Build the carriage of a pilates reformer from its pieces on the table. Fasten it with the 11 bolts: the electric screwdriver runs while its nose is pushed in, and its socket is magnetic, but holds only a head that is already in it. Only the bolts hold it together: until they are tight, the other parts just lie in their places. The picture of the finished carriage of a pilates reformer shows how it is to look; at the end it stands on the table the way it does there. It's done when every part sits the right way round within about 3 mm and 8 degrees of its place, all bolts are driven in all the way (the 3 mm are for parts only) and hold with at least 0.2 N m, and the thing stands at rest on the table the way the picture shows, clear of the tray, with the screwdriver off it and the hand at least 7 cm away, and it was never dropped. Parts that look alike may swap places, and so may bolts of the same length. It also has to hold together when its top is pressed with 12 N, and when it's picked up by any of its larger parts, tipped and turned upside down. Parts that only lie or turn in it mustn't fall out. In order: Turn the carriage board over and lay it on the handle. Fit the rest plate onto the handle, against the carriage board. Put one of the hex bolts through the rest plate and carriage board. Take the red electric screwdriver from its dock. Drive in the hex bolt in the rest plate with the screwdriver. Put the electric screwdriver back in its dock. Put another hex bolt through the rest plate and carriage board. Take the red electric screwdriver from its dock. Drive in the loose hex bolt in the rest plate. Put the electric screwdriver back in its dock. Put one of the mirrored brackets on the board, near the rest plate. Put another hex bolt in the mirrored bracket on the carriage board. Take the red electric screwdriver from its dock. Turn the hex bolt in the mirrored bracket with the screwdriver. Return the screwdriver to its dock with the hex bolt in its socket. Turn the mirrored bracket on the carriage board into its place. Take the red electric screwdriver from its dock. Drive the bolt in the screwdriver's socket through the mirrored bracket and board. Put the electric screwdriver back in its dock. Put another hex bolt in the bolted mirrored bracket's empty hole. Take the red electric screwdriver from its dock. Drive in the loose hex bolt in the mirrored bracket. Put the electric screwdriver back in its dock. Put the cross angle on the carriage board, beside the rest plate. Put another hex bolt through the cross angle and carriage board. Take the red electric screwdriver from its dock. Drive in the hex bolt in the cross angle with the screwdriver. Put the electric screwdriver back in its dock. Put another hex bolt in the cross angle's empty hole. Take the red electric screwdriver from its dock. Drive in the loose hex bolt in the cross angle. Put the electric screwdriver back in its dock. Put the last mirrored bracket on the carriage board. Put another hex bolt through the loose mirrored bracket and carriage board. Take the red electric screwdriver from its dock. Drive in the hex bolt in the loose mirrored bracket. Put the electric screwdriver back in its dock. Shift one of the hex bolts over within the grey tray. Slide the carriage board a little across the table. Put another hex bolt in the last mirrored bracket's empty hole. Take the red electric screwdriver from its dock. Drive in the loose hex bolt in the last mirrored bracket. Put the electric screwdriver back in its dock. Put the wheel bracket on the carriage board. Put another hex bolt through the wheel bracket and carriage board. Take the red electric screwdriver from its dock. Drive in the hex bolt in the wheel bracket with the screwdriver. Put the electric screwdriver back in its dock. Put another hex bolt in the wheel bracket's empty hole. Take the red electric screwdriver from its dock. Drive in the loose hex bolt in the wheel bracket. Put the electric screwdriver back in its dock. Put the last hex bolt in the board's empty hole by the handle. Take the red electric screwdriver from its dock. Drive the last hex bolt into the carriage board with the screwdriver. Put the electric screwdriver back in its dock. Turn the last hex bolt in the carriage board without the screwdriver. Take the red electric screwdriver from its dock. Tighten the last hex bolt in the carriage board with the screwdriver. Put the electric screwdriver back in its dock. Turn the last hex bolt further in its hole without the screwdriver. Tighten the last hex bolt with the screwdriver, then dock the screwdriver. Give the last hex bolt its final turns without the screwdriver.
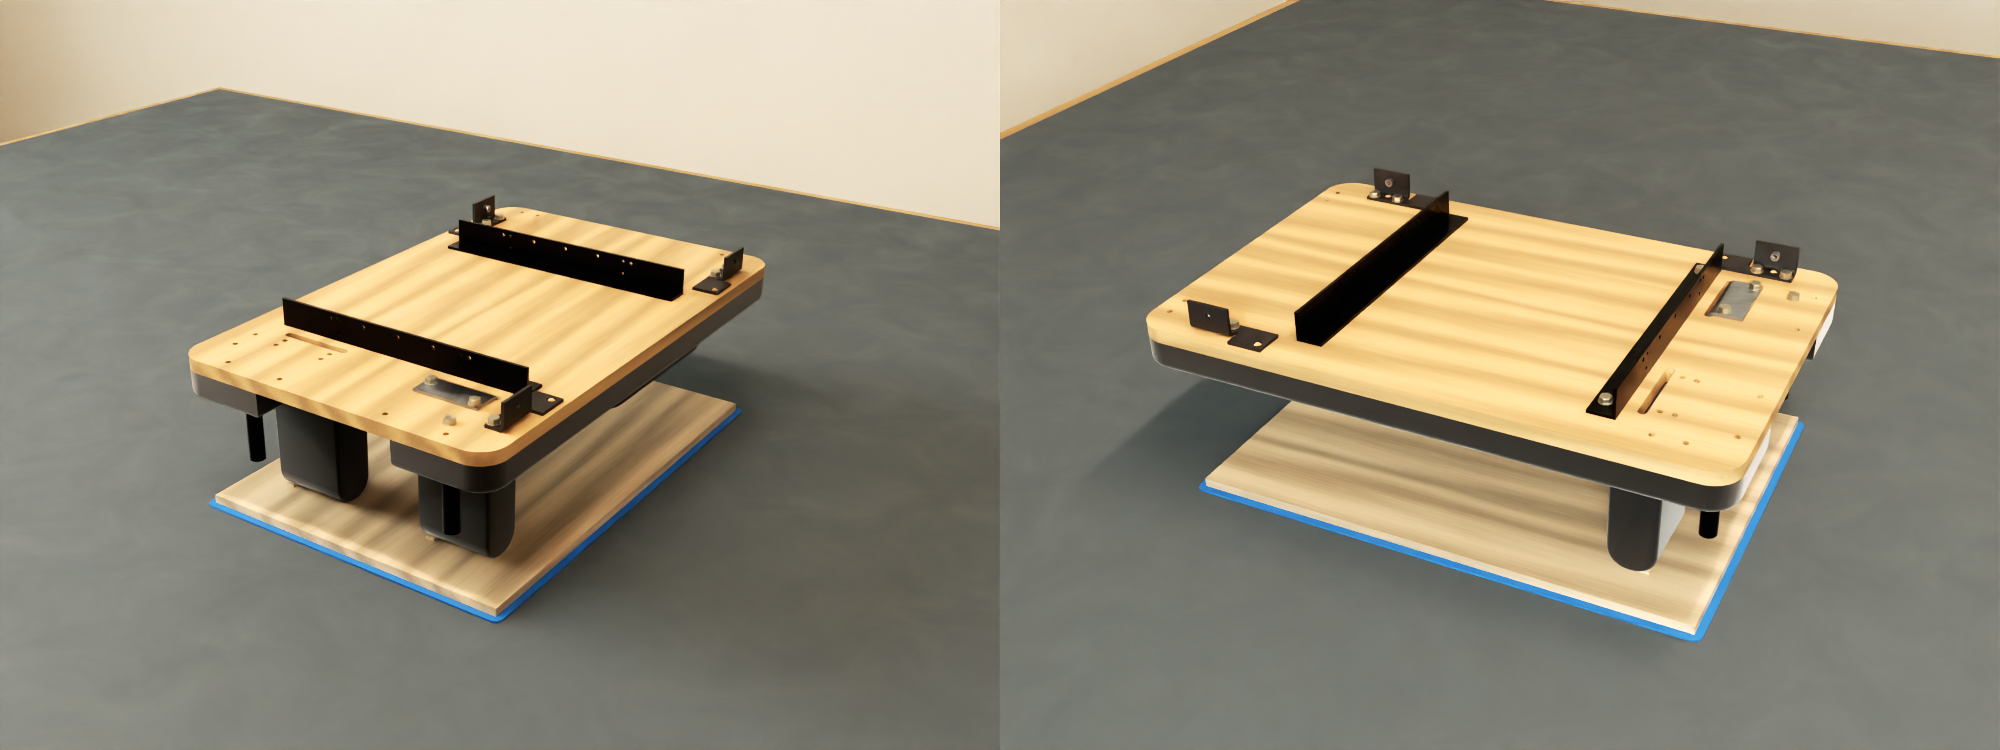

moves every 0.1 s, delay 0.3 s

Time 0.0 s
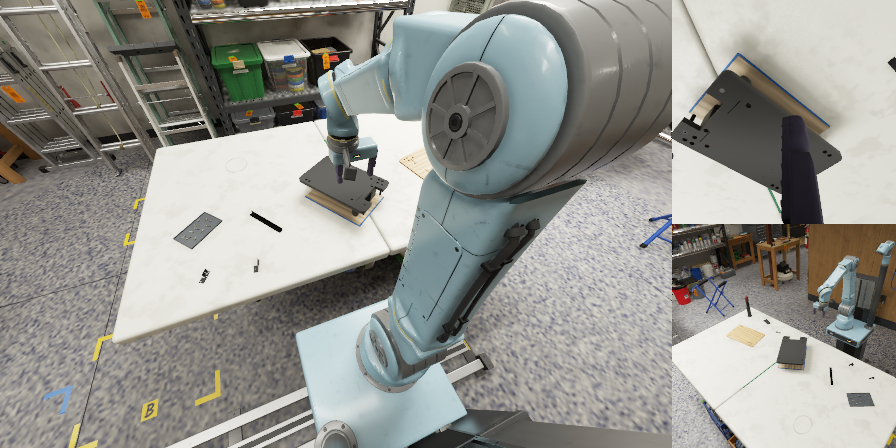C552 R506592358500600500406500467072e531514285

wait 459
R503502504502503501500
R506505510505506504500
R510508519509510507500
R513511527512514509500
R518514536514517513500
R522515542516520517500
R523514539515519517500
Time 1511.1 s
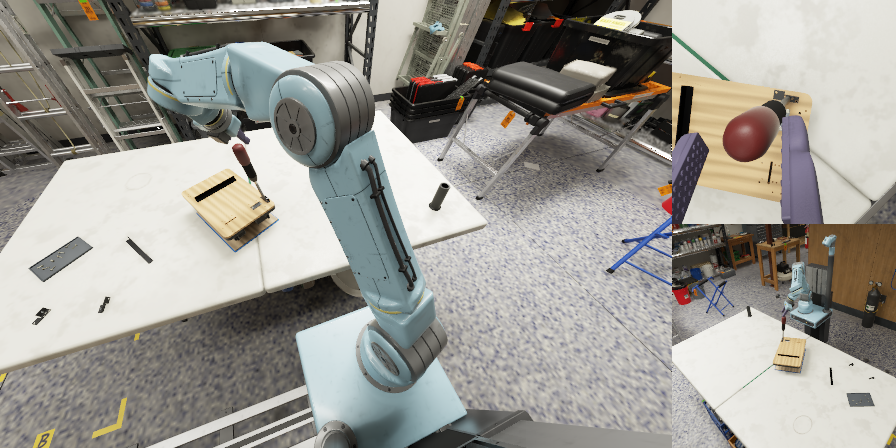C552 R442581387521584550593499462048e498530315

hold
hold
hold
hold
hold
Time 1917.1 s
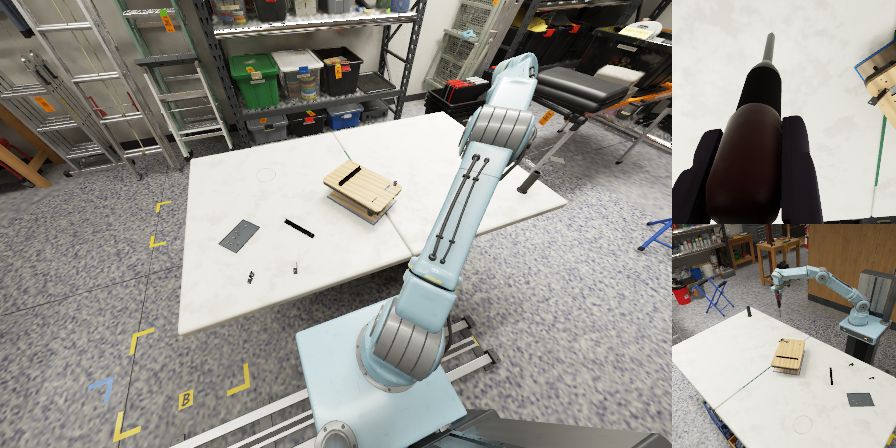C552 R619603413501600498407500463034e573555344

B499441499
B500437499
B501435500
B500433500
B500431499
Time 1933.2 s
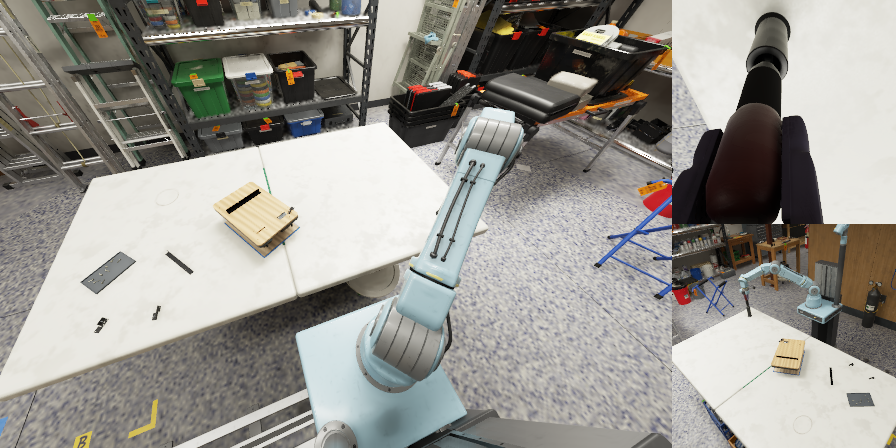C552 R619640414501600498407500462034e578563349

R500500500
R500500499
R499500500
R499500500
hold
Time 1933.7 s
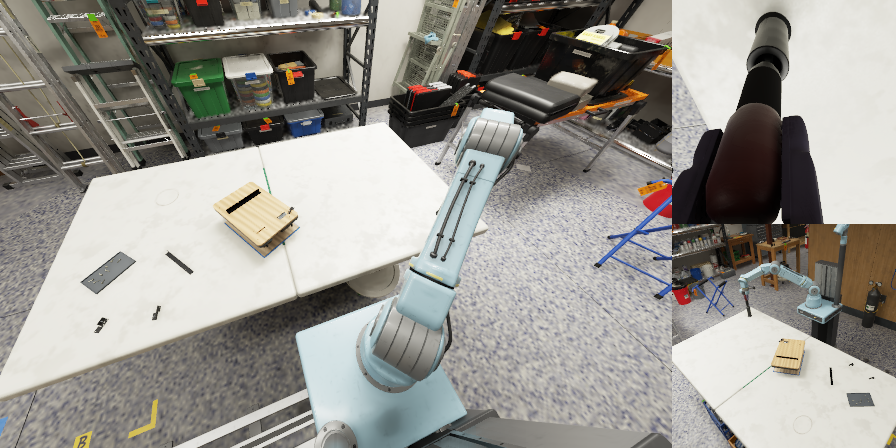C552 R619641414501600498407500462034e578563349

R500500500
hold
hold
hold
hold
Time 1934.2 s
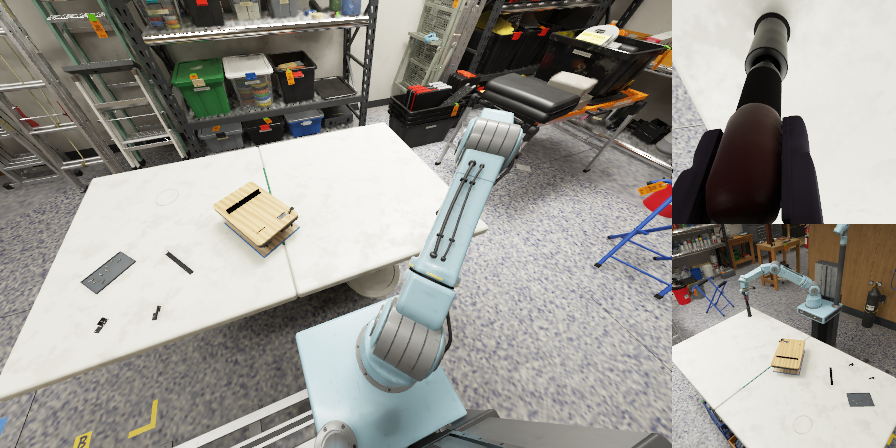C552 R619642414501600498407500462034e578563349

R500500500
hold
R500501499
hold
R500500500
hold
R500500500
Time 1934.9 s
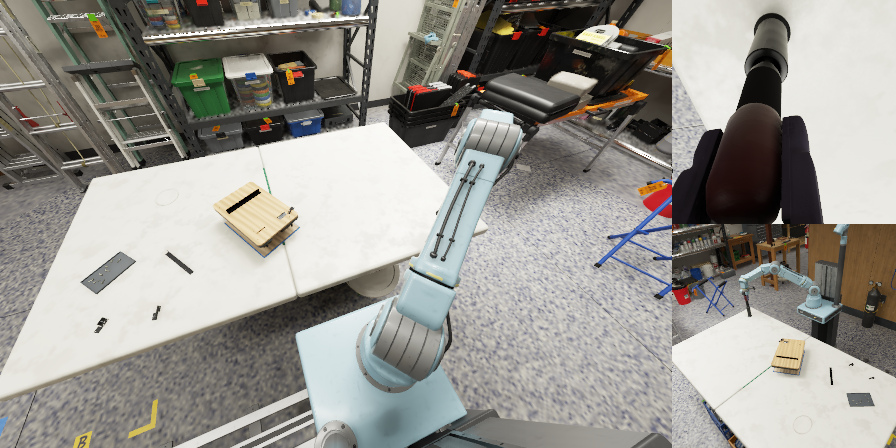C552 R619642413501600498407500462034e578563350

R500500500
hold
R500500500
R500499500
hold
hold
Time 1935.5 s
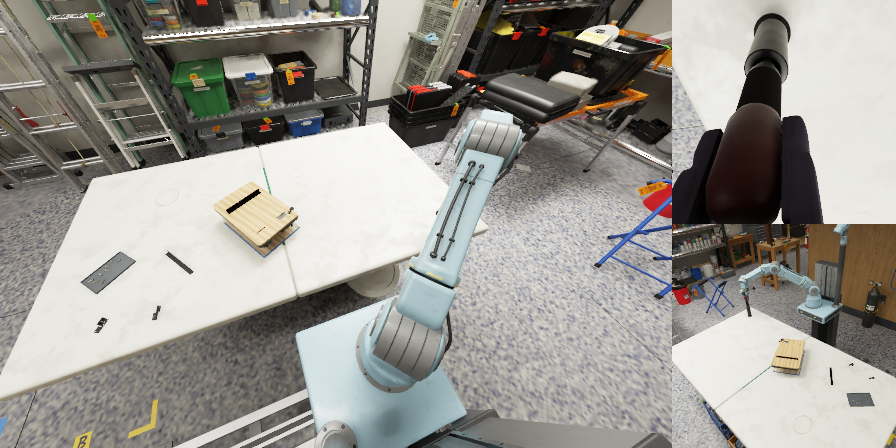C552 R619643414501600498407500462034e578564350

hold
hold
hold
hold
hold
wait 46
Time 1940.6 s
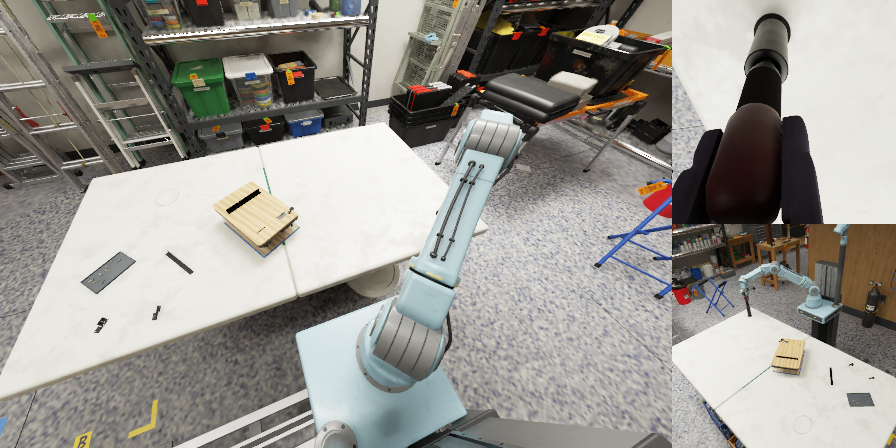C552 R619643414501600498407500462034e578564350

hold
hold
hold
hold
hold
R500500500
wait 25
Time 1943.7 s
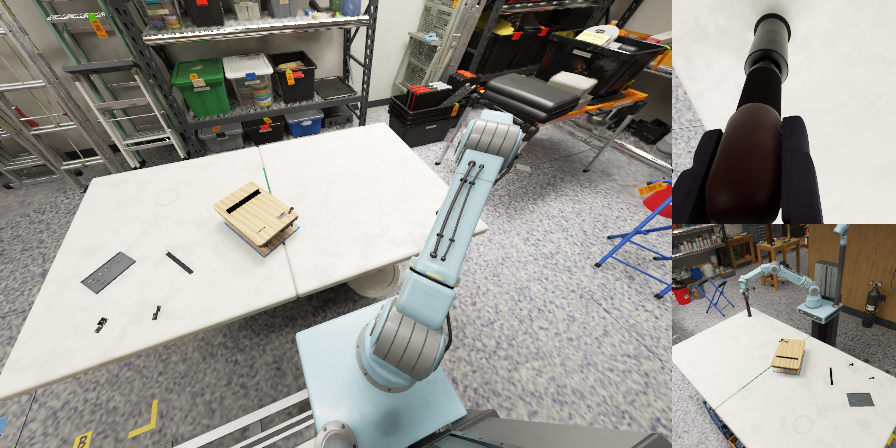C552 R619643414501600498407500462034e578564350

hold
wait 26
R500501500500500500515
R500501500500500500505
hold
hold
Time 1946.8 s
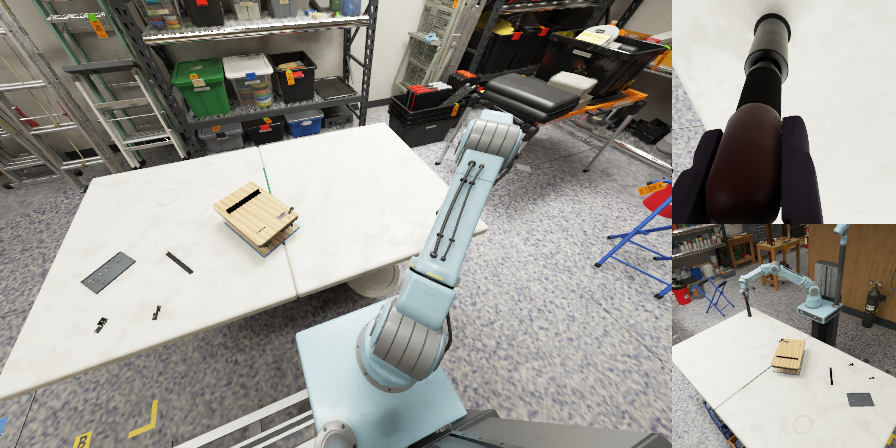C552 R619643414501600498407500462034e578564350

hold
hold
R500500500500500500503
hold
R500500500500500500505
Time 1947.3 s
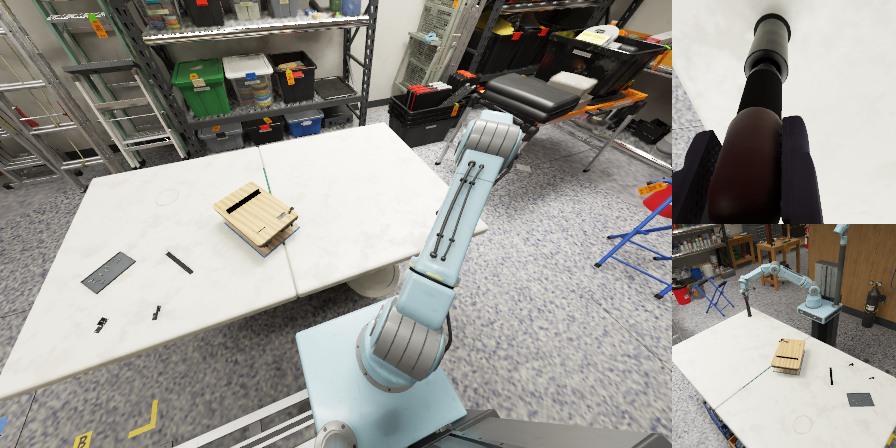C552 R619643414501600498407500462039e578564350

R499500500
hold
R498498499
R498496499
R498493500
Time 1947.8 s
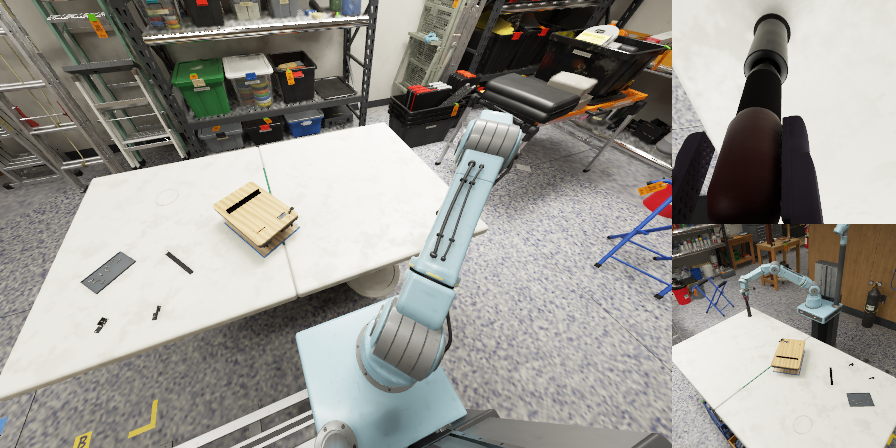C552 R619643414501600498407500462044e578564350

R499489501
R499483501
R499478500
R499474500
R500473500
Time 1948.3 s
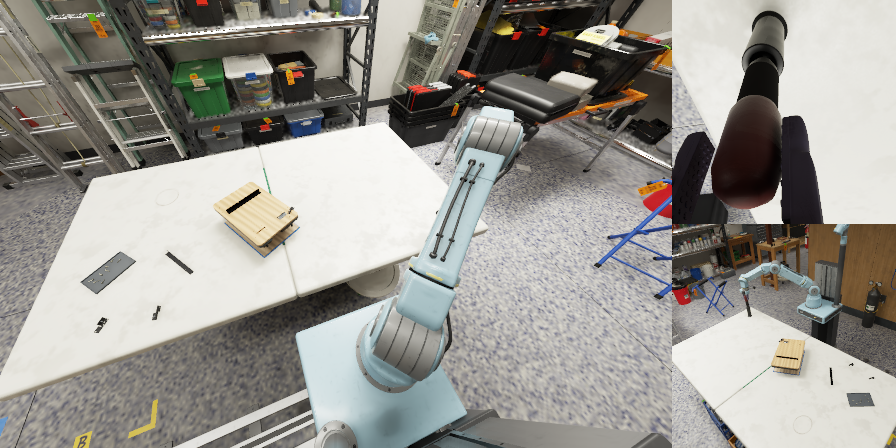C552 R618639414501600498407500462044e577562349

R501476500
R502481500
R501488499
R500494499
hold
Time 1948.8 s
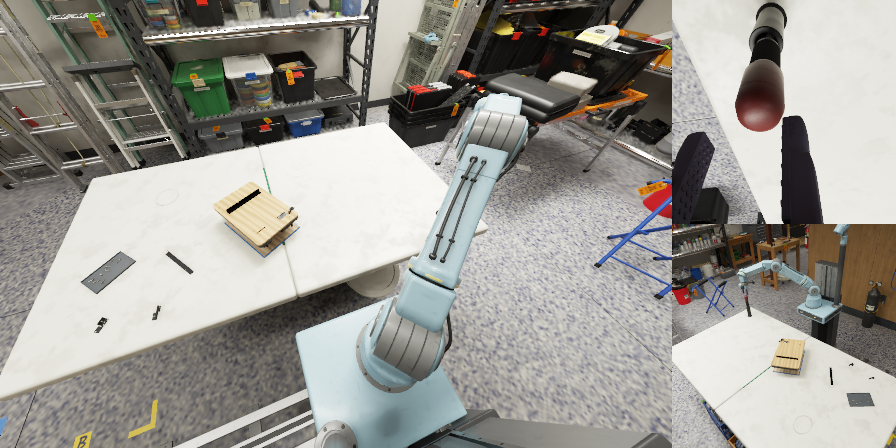C552 R618626414501600498407500462044e576558347

hold
hold
hold
hold
hold
hold
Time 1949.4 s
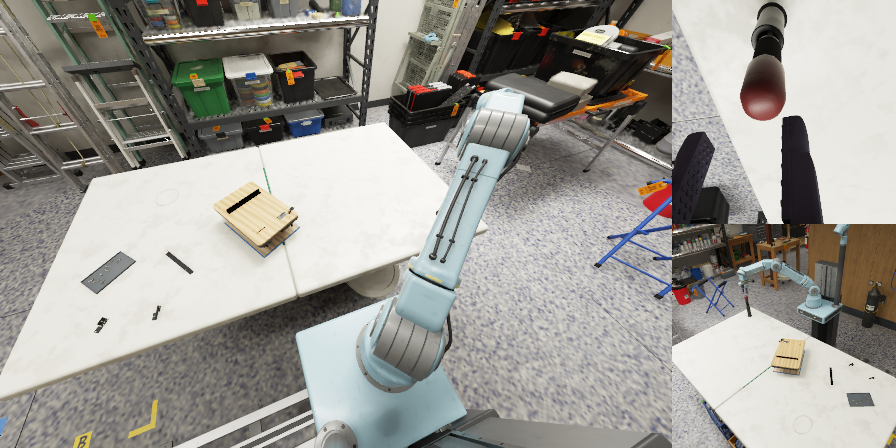C552 R618623413501600498407500462044e576557346

hold
hold
hold
hold
hold
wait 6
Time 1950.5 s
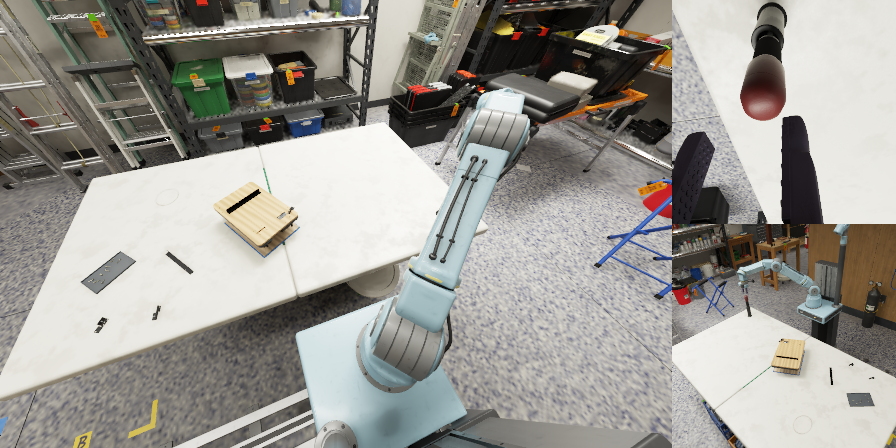C552 R618623413501600498407500462044e576557346

hold
hold
hold
hold
hold
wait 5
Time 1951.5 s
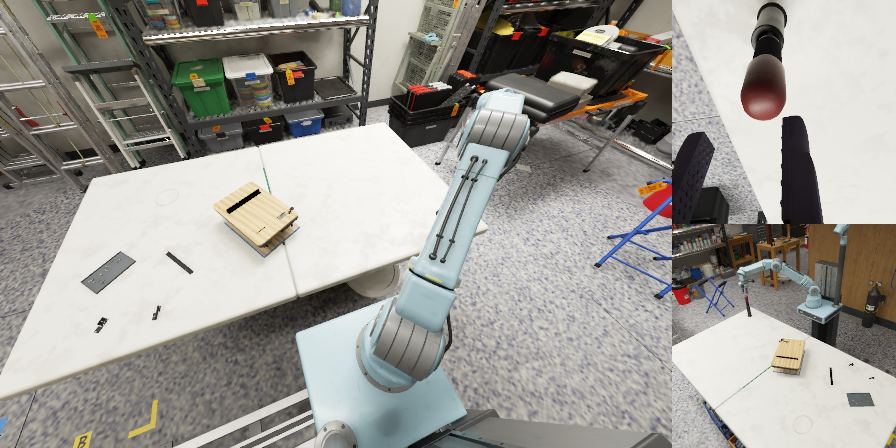C552 R618623413501600498407500462044e576557346

hold
hold
hold
hold
hold
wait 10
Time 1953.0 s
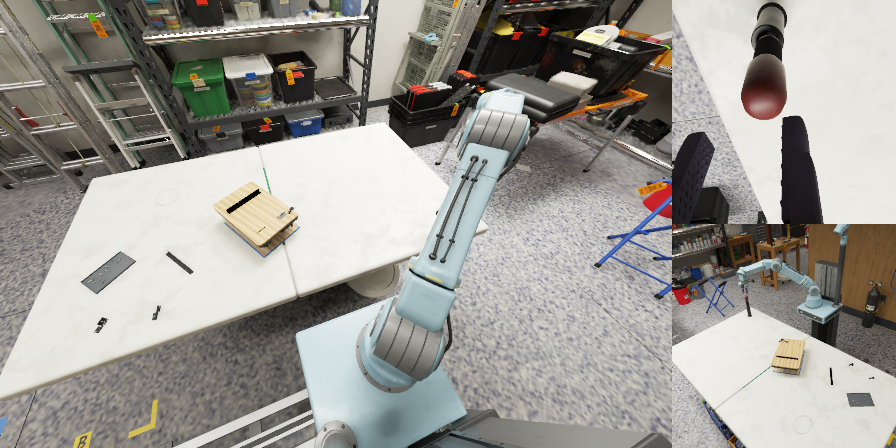C552 R618623413501600498407500462044e576557346

hold
hold
hold
hold
hold
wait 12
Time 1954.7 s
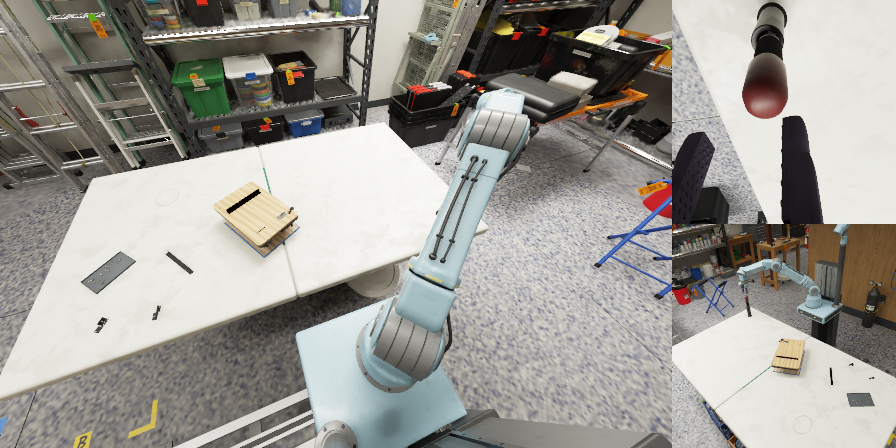C552 R618623413501600498407500462044e576557346

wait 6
R500497500
R500490500
R494487499500501500468
R483490499500502500500
R470496499500503500500
R460505497499504501500
R453510495499505501500
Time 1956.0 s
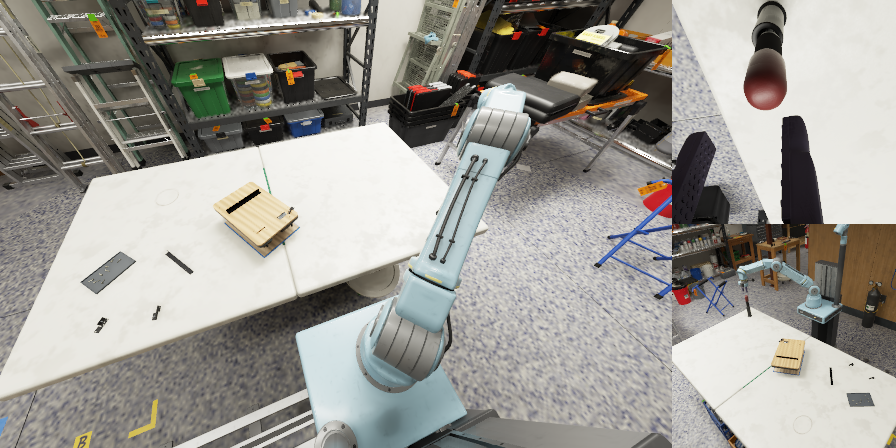C552 R617620413501600498407500463037e575556346

R449511493499505501500
R449510493499505500500
R450511494499505500500
R448511495499505501500
R449510495499506501500
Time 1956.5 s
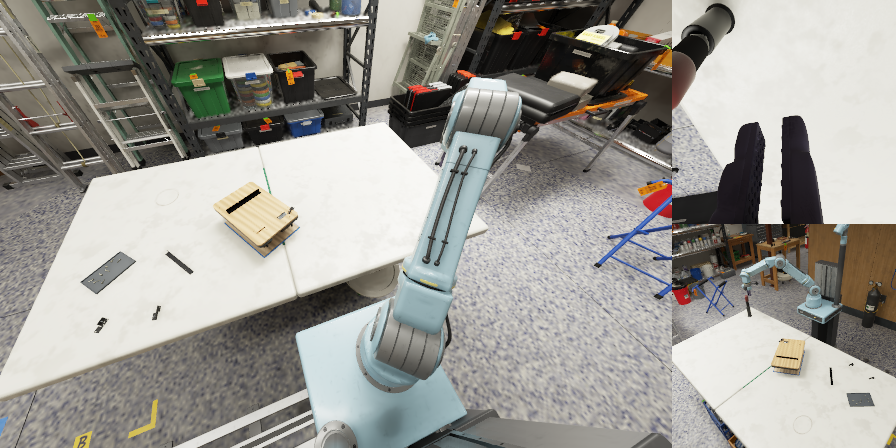C552 R595622411499600497405499470012e562546343

R450510495498506501500
R450511497498505501500
R450512497499505500500
R451513494499505500500
R451513492499505501500
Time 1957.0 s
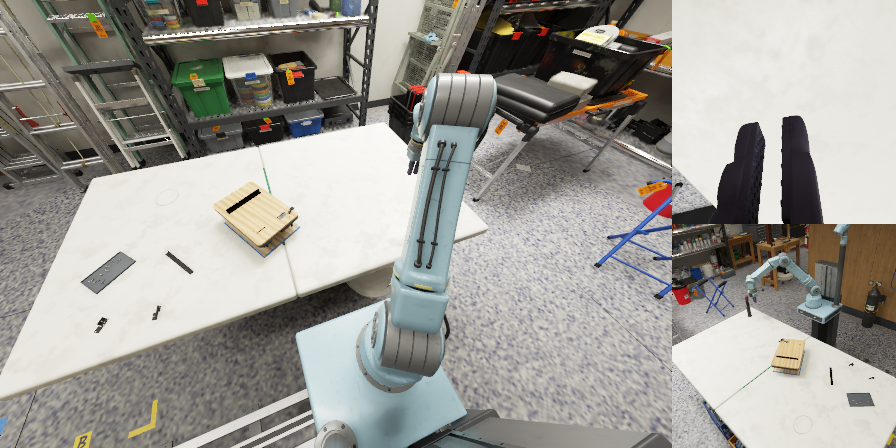C552 R567628409498600495402497481012e548541341

R451512493499505501500
R449512493499506501500
R448511493499506500500
R447511494499505500500
R447511495498505501500
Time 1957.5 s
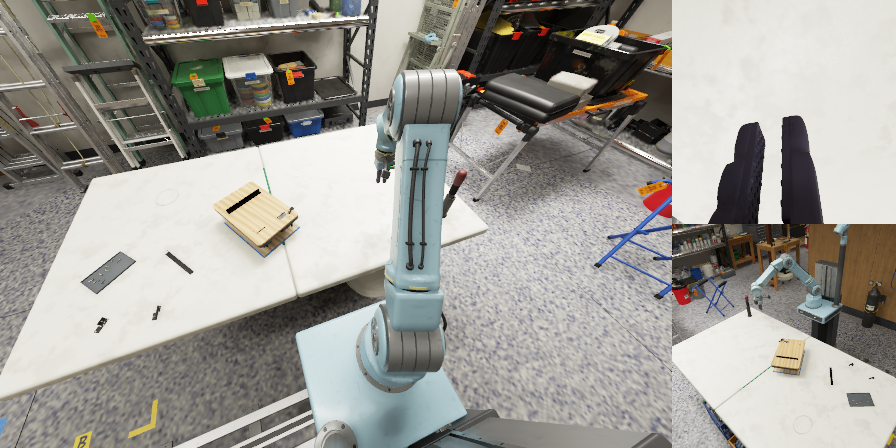C552 R540635406496600493401496490012e535540341

R449512495498505501500
R449511494499505500500
R449510494499505500500
R447511496499506501500
R449512498499506501500
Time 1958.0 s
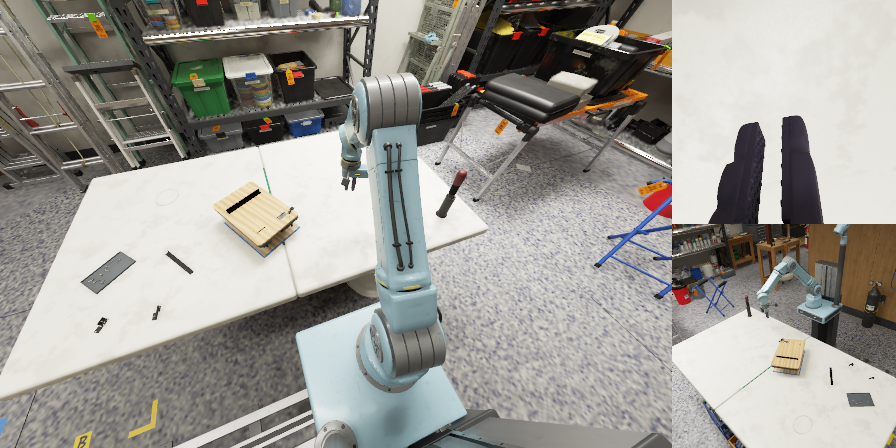C552 R511642403495599491400495501012e521542342

R449512498499505500500
R450511498499505500500
R451510495499505501500
R454509494499505501500
R457509494499504500500
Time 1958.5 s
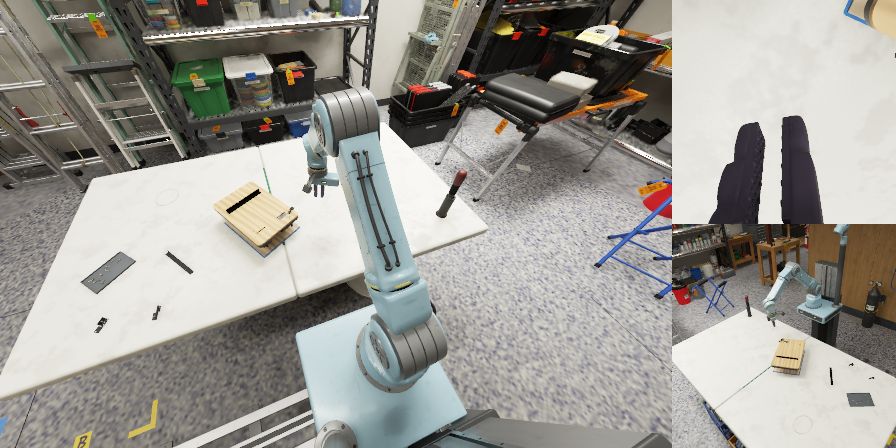C552 R482648401494599490401495512012e505548344

R468511496499503500500
R481513498
R491513499500501501500
R496512500
R499508500
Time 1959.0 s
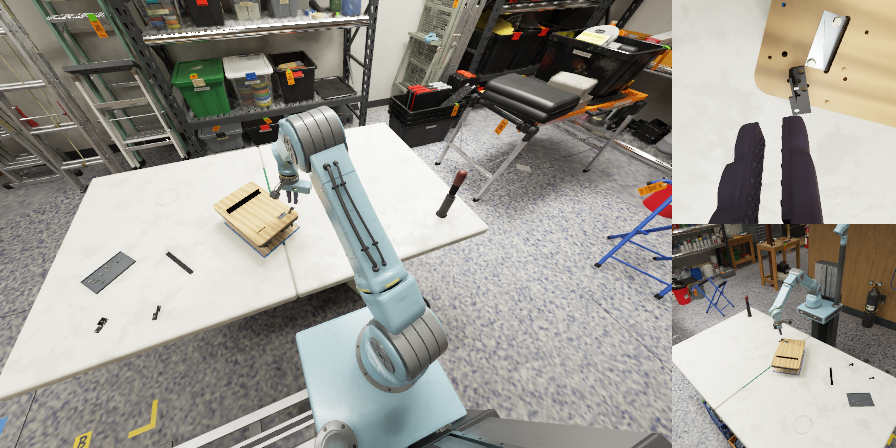C552 R459653398492599488402495520012e492556344

R499505500
R499503499
hold
hold
hold
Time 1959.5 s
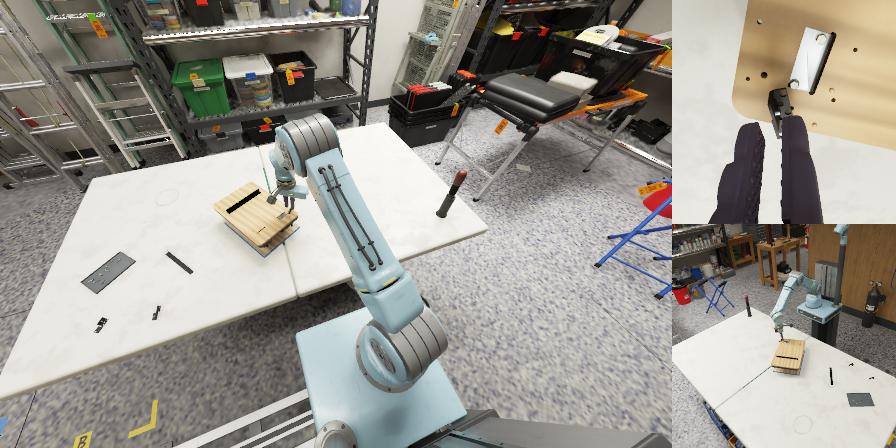C552 R456659398491599488402494521012e489560346

hold
hold
hold
hold
hold
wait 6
